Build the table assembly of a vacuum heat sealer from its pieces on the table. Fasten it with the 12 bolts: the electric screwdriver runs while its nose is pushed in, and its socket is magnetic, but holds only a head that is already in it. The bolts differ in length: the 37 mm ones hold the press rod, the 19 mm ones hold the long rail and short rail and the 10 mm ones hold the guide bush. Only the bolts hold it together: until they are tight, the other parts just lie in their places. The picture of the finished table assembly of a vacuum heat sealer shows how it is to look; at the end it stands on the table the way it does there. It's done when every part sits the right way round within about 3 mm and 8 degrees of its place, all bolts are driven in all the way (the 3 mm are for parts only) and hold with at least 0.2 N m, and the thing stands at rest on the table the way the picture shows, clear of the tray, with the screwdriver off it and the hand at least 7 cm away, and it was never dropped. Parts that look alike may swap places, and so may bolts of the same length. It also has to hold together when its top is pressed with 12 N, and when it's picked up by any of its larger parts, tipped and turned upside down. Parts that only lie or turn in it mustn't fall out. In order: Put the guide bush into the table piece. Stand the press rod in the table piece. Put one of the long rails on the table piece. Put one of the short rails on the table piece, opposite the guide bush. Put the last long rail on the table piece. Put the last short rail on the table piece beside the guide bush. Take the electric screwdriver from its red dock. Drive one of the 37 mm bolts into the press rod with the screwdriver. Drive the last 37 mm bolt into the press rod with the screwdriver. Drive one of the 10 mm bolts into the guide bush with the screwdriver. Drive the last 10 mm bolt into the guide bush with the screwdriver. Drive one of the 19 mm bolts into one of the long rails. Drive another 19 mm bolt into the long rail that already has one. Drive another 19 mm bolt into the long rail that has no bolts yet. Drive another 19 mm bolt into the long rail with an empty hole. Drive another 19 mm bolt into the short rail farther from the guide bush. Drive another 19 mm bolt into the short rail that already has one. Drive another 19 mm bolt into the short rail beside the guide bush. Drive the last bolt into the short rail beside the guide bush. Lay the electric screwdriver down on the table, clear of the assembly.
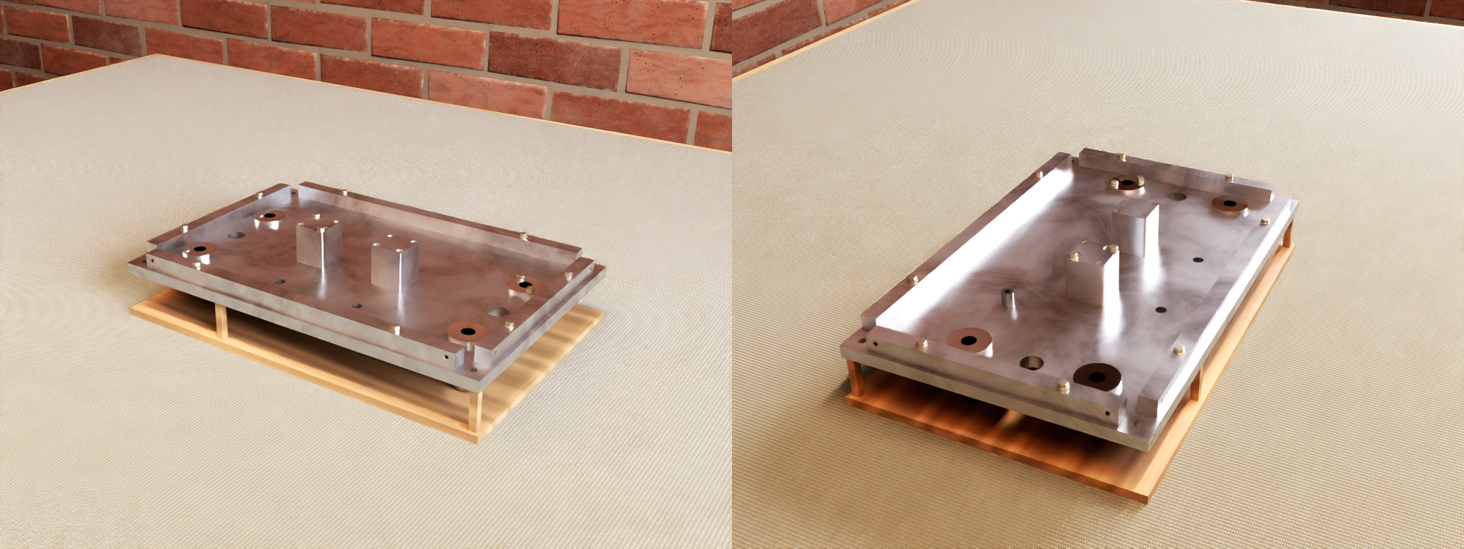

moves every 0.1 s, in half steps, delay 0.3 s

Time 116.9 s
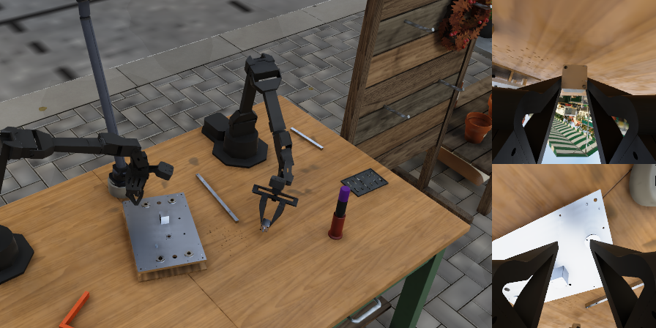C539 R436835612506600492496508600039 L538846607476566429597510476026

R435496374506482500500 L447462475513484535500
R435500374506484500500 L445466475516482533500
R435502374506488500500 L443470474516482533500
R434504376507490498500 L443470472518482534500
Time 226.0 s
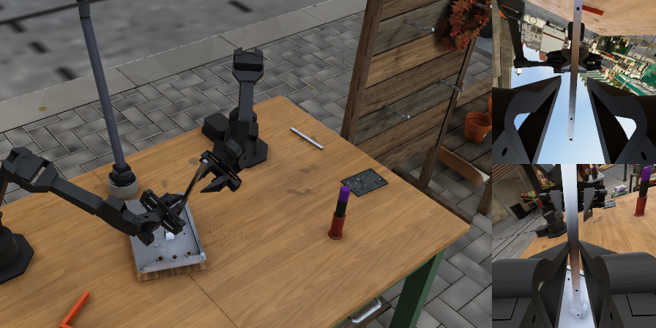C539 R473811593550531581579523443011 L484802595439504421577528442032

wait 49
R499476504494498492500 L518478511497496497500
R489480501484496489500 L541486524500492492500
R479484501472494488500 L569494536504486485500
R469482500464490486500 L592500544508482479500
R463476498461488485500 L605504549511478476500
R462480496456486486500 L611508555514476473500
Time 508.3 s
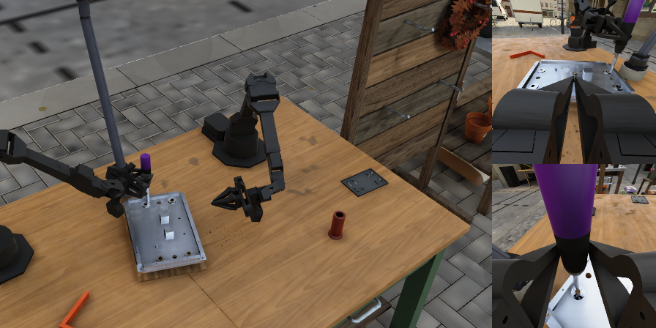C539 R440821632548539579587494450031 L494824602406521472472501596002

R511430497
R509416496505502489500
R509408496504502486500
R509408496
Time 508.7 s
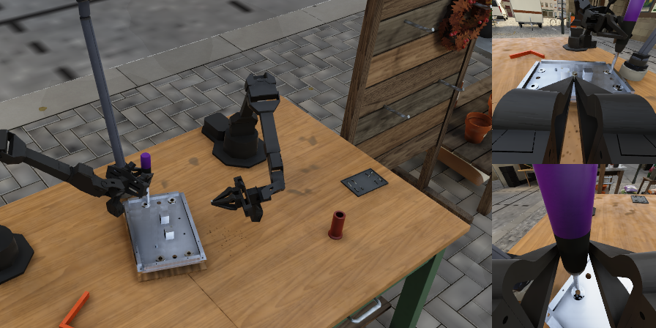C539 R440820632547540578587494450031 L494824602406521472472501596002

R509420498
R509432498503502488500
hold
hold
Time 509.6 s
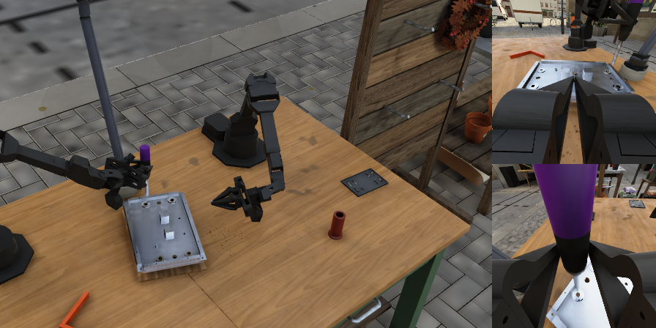C539 R440812631548540578586494450031 L494824602406521472472501596002

hold
hold
hold
hold
hold
hold
L497484495
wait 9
R518446497505504489500 L497482497496494501500
R534438491505506491500 L497480497496488499500
R557430480504508493500 L496478499494480498500
R581428470502510492500 L498468501493474496500
R600432461502512494500 L498466501490472497500
R612430456502512494500 L500470500492472500500
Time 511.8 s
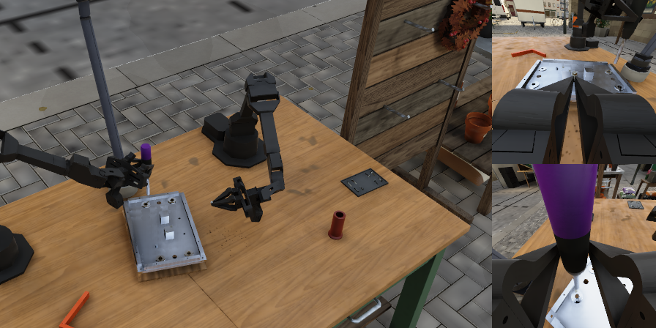C539 R442810631549540577586494449031 L494825602407521469468500595002

R619424452502514494500 L500474500492476500500
R622422446500512492500 L500476500493480502500
R625422445500512492500 L498476501494484500500
R625420445500512492500
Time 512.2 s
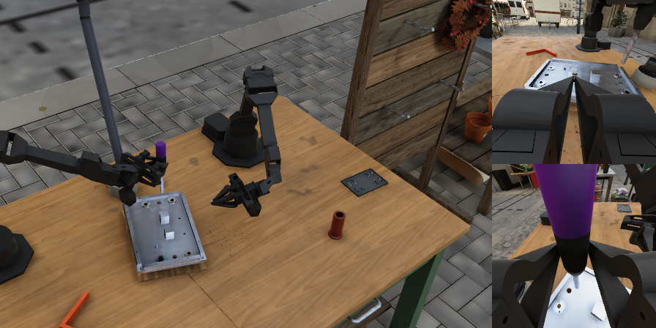C539 R456804626554541574582494443031 L494824602413522456455501589002

R624420449500512492500 L496474499492494500500
R618420454501510490500
R606426461501508490500
R592432465501506490500
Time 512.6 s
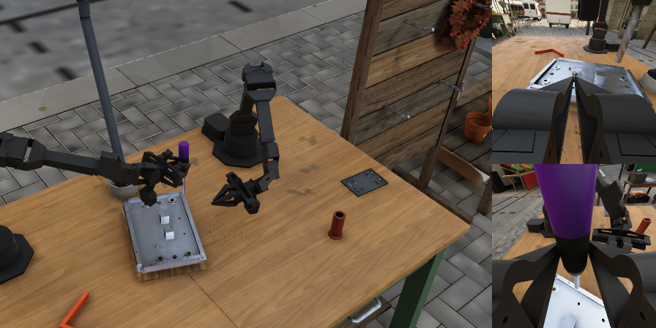C539 R475797618558541570578495438031 L494824602417522449448500585002

R572442470501506490500
R552452477
R534458482
R520462489
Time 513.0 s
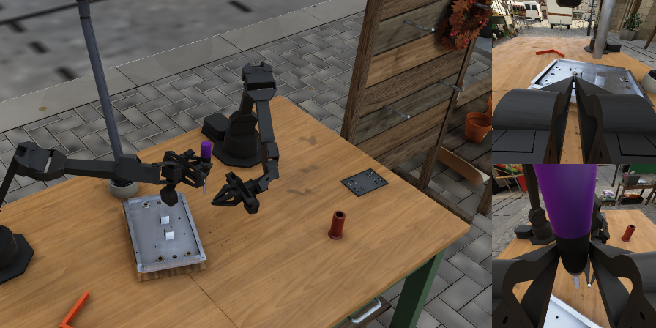C539 R491792612561541567576494435031 L495824602417521448447500585002

hold
hold
hold
hold
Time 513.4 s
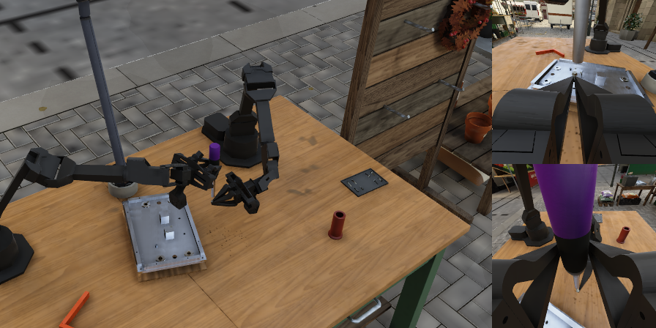C539 R496792610562541566575493434031 L495824602417521448447500585002

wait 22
L499476498494500500500
L504476495
L508472494495502503500
L510462494493502502500
L512452493491500502500
L512454495
L507452496
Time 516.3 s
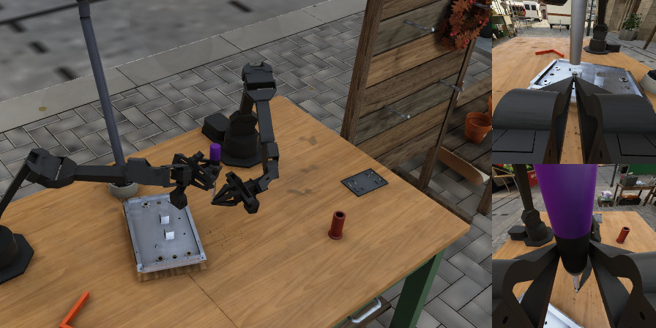C539 R497792610562541567575493434031 L494823602417521449448500585002

L505454495
L505456495
L506458493490500499500
L504460495
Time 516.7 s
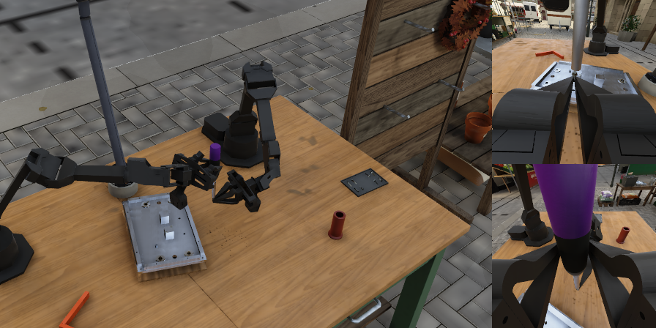C539 R497792610562541567575493434031 L495821602417520449447500585002

L504466499492498500500
L504470501
hold
hold
L506470502
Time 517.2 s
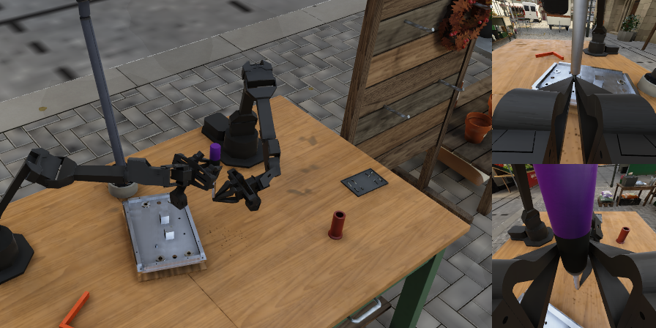C539 R497792610562541567575493434031 L495820602417520449448500585002

L506466500490500499500
L504460493
L503454490487500501500
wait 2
L503454490
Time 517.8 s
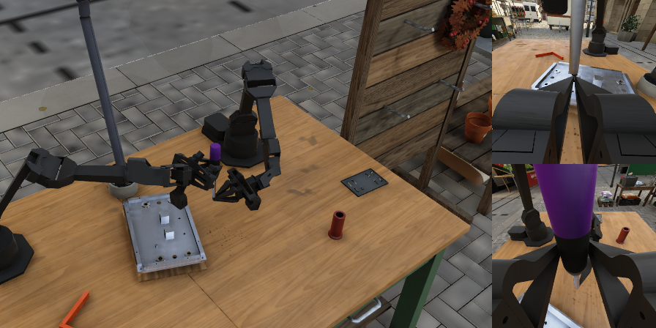C539 R497792610562541567575493434031 L495820603417520449448500585002

hold
hold
hold
hold
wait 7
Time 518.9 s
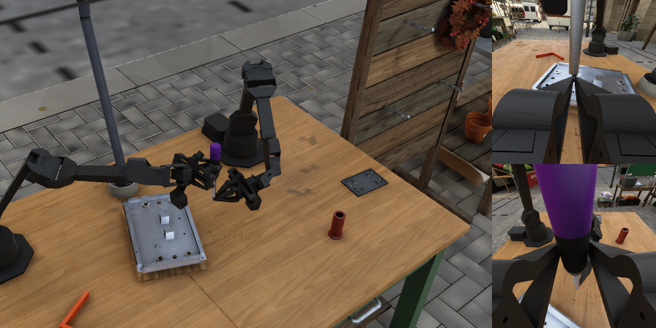C539 R497791609563541566575492434031 L496820603417520449448501585002

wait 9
L506458491491498502500
L509462488
L509470488493496502500
L510478486495496503500
L512480487
L510476486493496502500
L505466489491498502500
R500464500502500492500 L500458492489500501500
L500456494
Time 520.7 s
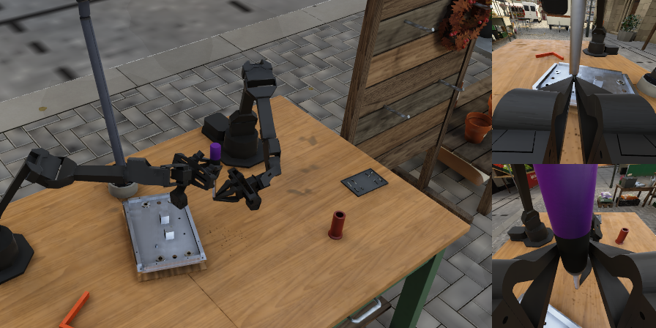C539 R497791609563541566575493434031 L496820602417520449448500585002

L500458494490500499500
hold
hold
hold
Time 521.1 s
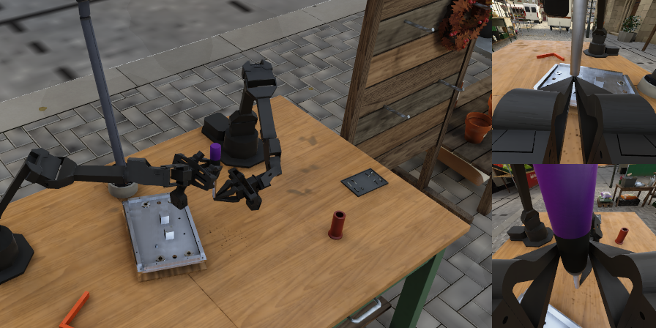C539 R497791609563541566575492434031 L496819602417520448447500585002

hold
hold
hold
hold
L500460494
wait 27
L500460494489500501514
L500460494489500501510
hold
hold
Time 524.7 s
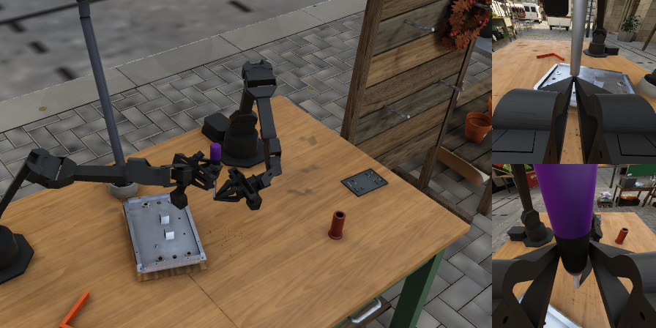C539 R497791609563541566575492434031 L496819602417520449448500585004

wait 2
R493462502 L503466497490498499500
R475458499503500490500 L524470511495496496500
R451456499503498490500 L549474526500494494500
R420448505503496488500 L578482542506488491500
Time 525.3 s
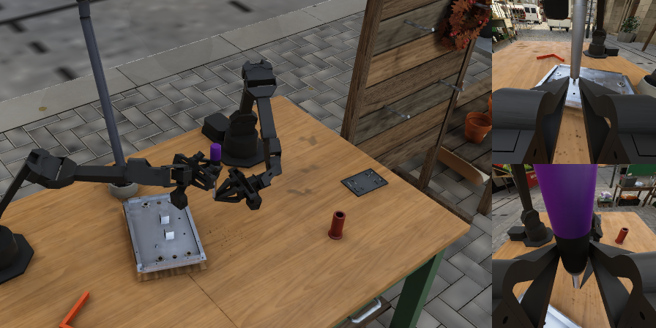C539 R497791609563541566575492434031 L496818602416519448448500585012

R396438515504494485500 L596488549511484489500
R378450529506490487500 L604494553516480486500
R368470543505488489500 L607500556519476484500
R363486554506486493500 L611504557522472481500
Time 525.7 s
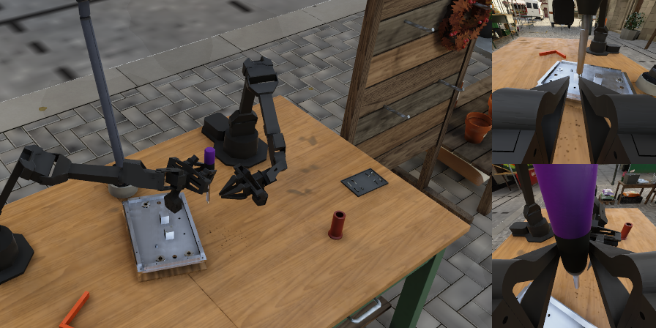C539 R491795609561542567576493436031 L503818606419523446445499583012

R362494556506486493500 L613508558524468482500
R367498555506486493500 L611510557526466480500
R370500549506486493500 L607512556526466482500
R377504547506486493500 L603512555526464482500
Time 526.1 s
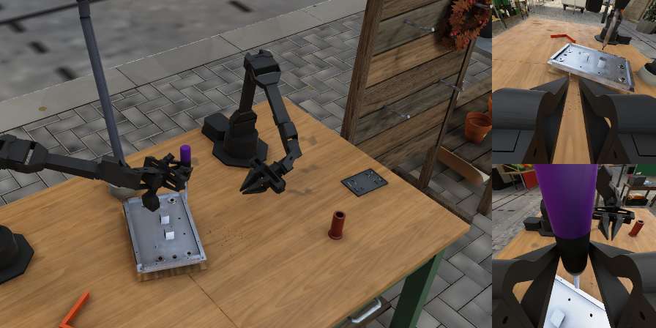C539 R469799615556541572581492442031 L522821615430538440433493574012

R384506545505486495500 L602512553525464484500
R400510539505488495500 L600508550527464485500
R419514532505490495500 L603506547525464486500
R442518523505492495500 L601502546525462486500
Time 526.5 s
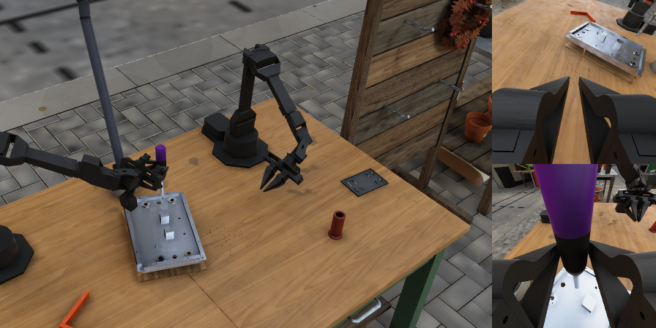C539 R452805622550541576585493448031 L536824623443552436421488560012

R462518519505494497500 L604498543523462485500
R478508513 L605498541525462486500
R489496511 L605504541524462488500
L602506543525462490500
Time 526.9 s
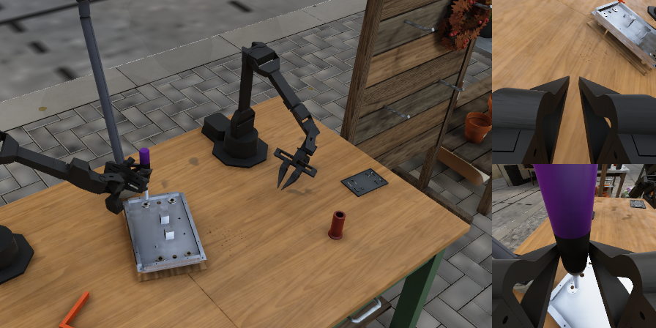C539 R440813626545542579588494453031 L551829631459565437410483541012

R498486506505500497500 L600508544525462492500
L599510546526462495500
L599512546528464497500
L601512546528464497500
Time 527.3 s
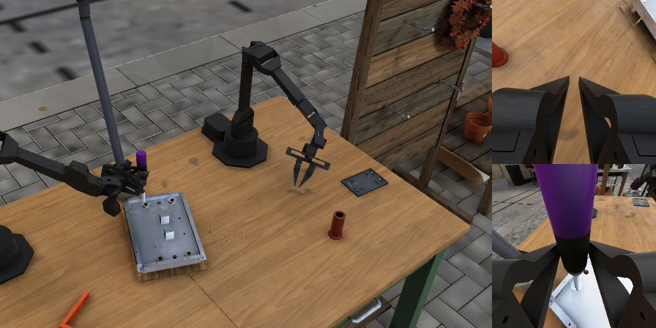C539 R438815627544541580588494454031 L565831639474576441404482519012

L603512547527464499500
L605512549527464499500
R501484504 L604512551527464499500
L606514552529464502500
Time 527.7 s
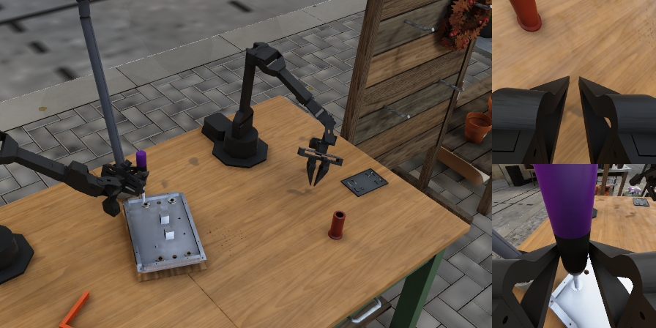C539 R438815627545541580588495453031 L579835646484585450402480497012

L609514550529466502500
L610516551530466504500
L612514552530466504500
L609514550528468505500
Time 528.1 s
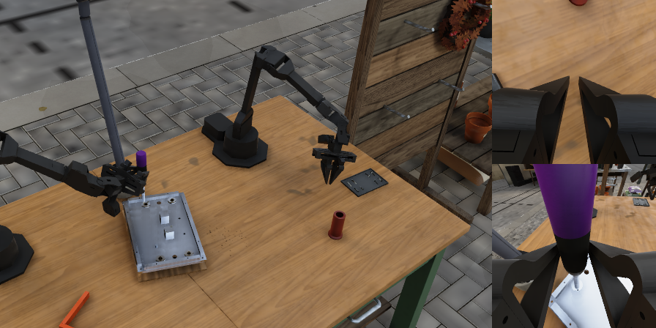C539 R438815627545541580588495453031 L594839654491592462405480474012

L601514546526472505500
L588520541522476504500
L576524533518480503500
L558524522513486499500
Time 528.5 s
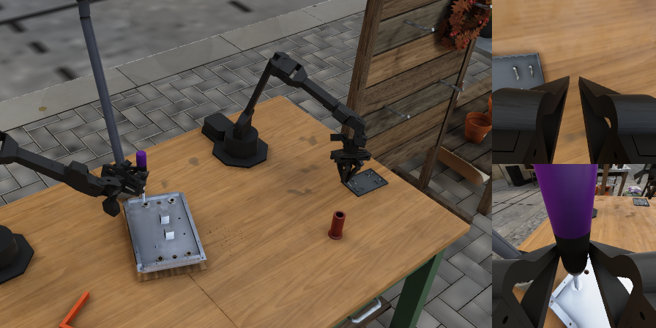C539 R438815627545541580588495453031 L611844663491597478414482453012

L542522514509490498500
L525516509505494497500
L513510506502496499500
L509502505
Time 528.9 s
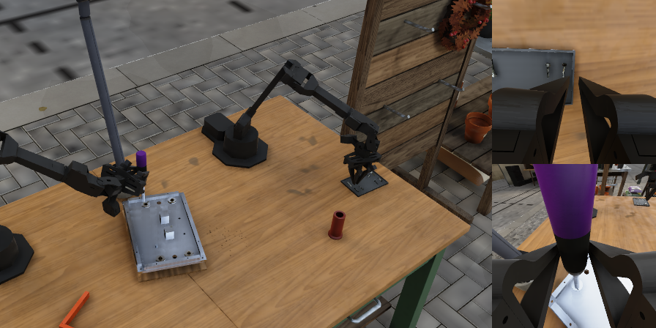C539 R438815627545541580588495453031 L619850668490598486418484445012

hold
hold
hold
hold
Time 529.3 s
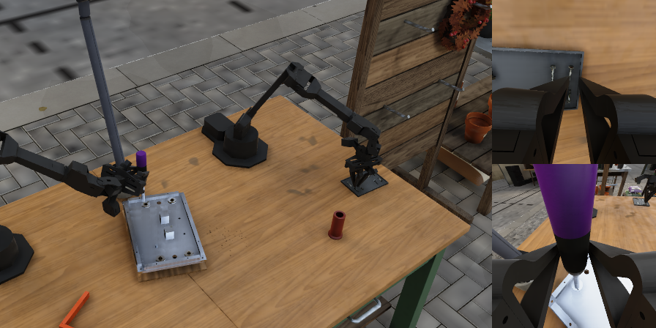C539 R438815627544541580588495453031 L620853668489599487419484443012

hold
hold
hold
hold
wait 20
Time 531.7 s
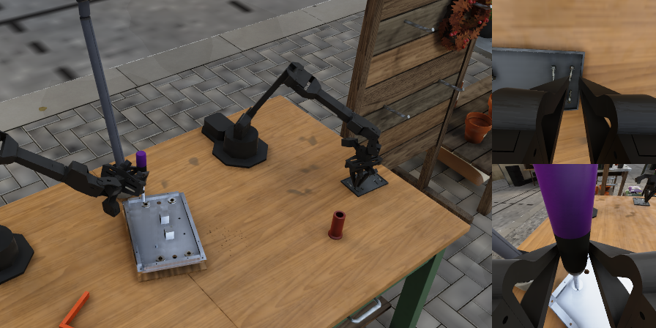C539 R437815627544541580588495453031 L620853668489599487419484443012

hold
hold
hold
hold
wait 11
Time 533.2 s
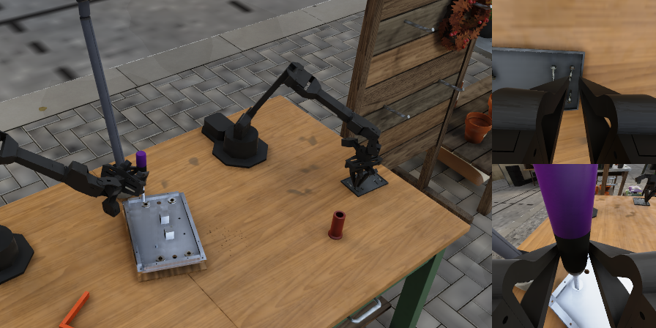C539 R437815627544541580588495453031 L620853668489599487419484443012

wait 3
R504484501 L512494501499508496500
R505486497 L516498500499518496500
R505492497 L514504502499520496500
R505496497 L510506501
R505496497 L508504502
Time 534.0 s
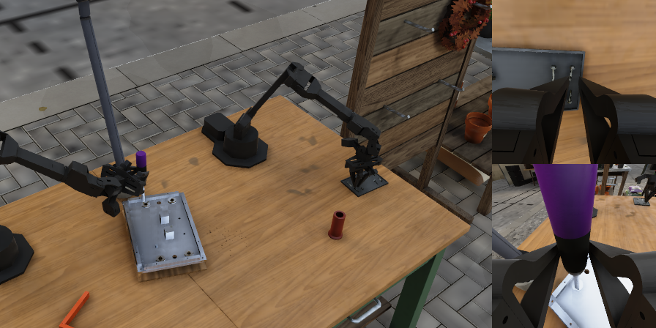C539 R437815627544541580588495454031 L620854669489599488418484445012

R504496499 L508502500497502497500
R504494499 L504502501
R504492499 L504502501498500499500
R504492499 L503500503
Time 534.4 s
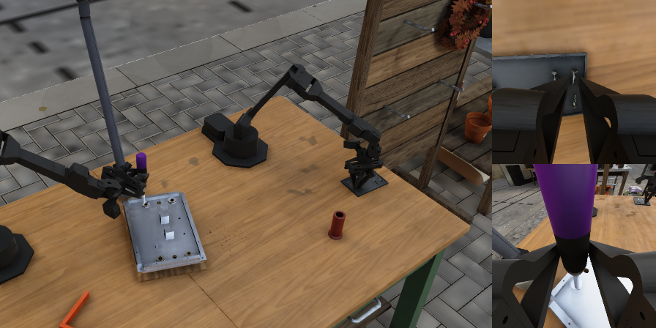C539 R437817627544541580589494454031 L621856669489599488414485451012

R504490499 L503502503
R502490499
R502492501502500499500 L503502503
hold
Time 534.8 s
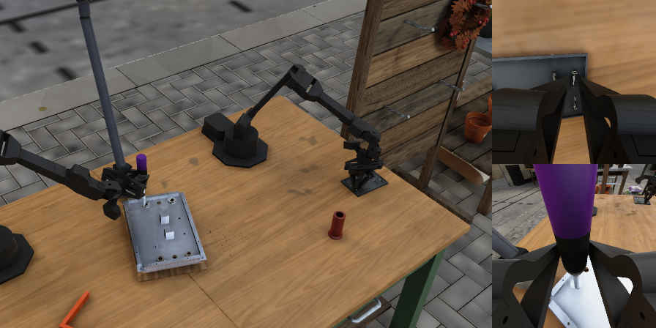C539 R438818627544541580589494454031 L621857668489599488414484451011

L503502503500500500489
hold
L500502500500500500500
hold
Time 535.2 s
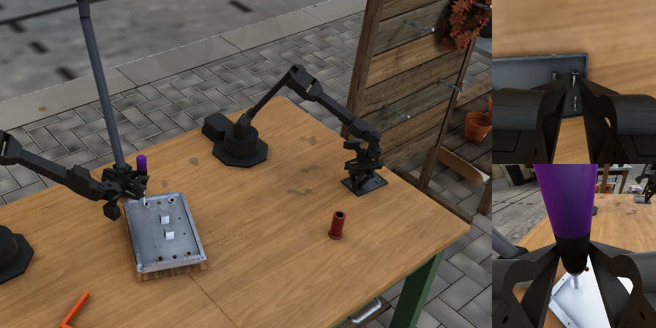C539 R437819627544541580589495454031 L621857669489599488414485451007

hold
hold
hold
hold
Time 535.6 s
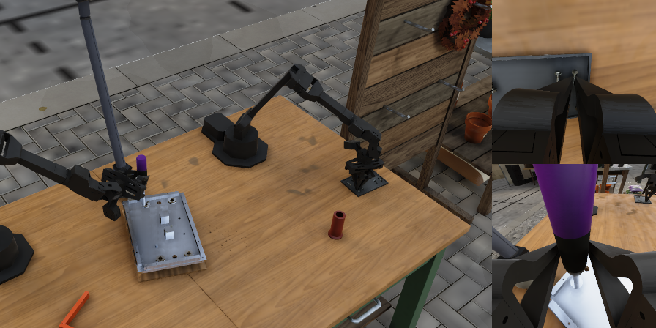C539 R437819627544541580589495454031 L621857669490599488414485450002

hold
hold
hold
hold
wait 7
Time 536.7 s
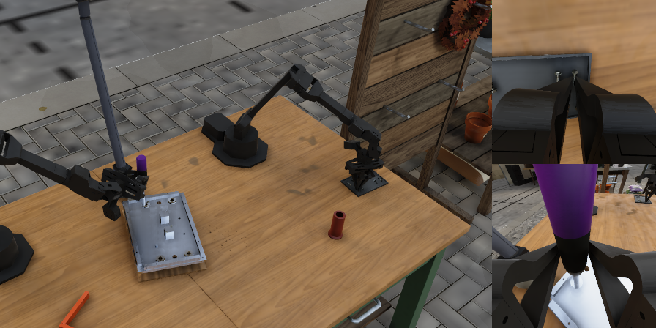C539 R437819627544541580589495454031 L621857669490599488414485450002

hold
hold
hold
hold
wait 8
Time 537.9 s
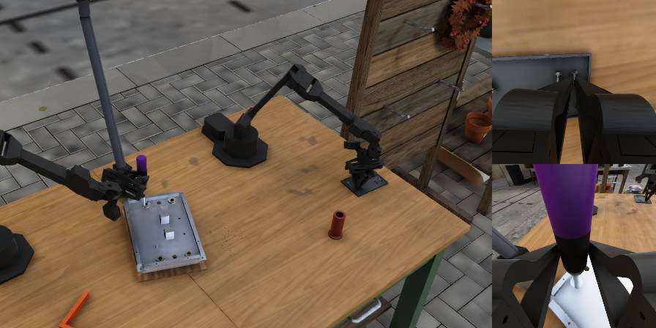C539 R437819627544541580589495454031 L621857669490599488414485450002

hold
hold
hold
hold
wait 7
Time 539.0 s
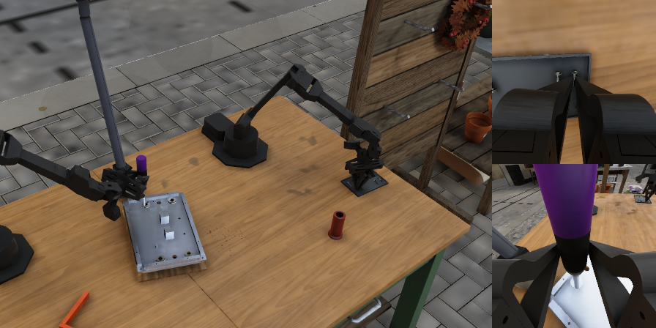C539 R437819627544541580589495454031 L621857669490599488414485450002

hold
R504486501 L493486494498502499500
R502490501 L489458489495504496500
R500496500501500498500 L472432480491508494500
R498504499 L455410469484516489500
R496508499498498499500 L437404456477522485500
R494514498498498501500 L419418447471526486500
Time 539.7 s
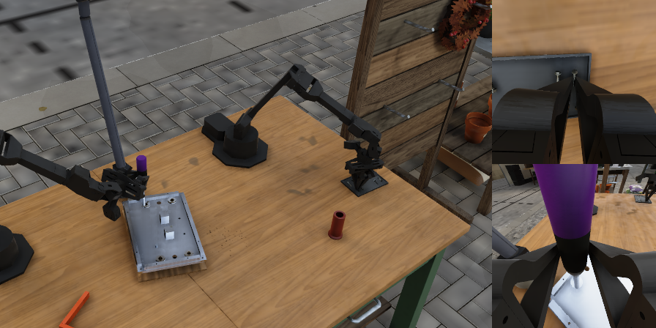C539 R437819627544541580589495454031 L621857669489599488415484451002

R495516496 L408436444468530487500
R495516496 L403448444466532487500
L401456444466532489500
R495514496497500503500 L403458444466532489500
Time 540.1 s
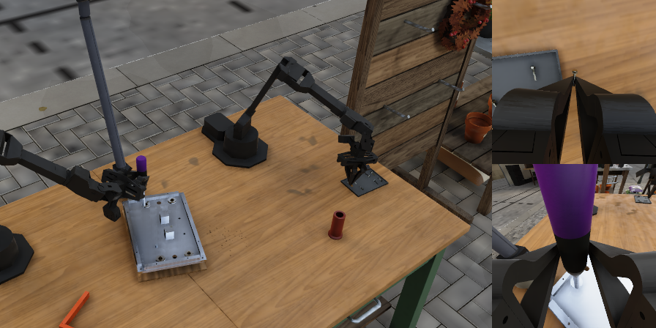C539 R437820627544541580589495454031 L612847665490598480410483460002

L403460444465534490500
R495514496 L403460446465534492500
L403462446466534495500
L405462447466534497500
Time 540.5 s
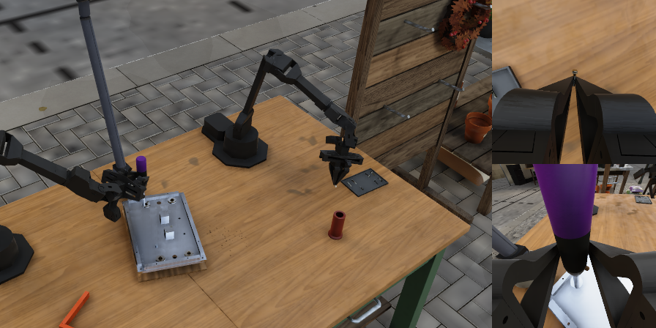C539 R437820627543541580589494455031 L596843657489593466404481480002

L405464445466536497500
R497516497 L405466445465536499500
L406468443467536499500
L404466443466536501500
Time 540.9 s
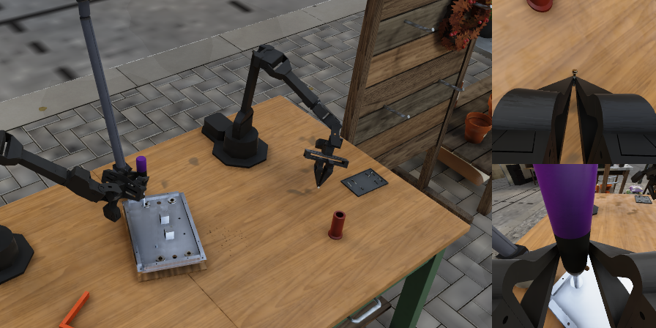C539 R437820627544541580589494455031 L581840649482587454402481502002

L402468440468536504500
L404470443467536506500
R495516496 L406472443469536508500
L406476443468536510500
